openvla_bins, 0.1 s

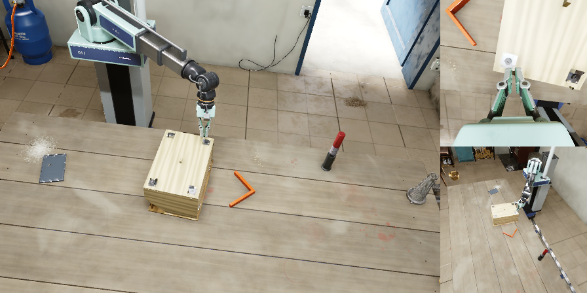R -67 -56 1578, -8 86 50, -99 -1 -14, 6. Base. Camera 1339, 8 -65 -75

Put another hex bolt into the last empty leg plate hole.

128 128 128 128 128 128 1 128 128 128
